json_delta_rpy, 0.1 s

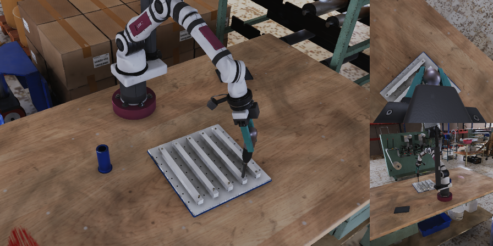R 544 98 184, 27 20 -94, 60 -80 0, 34. Camera 1101 -553 968, -61 45 -65, 57 82 3

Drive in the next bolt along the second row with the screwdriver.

{"arm": {"grip": 0.00}}
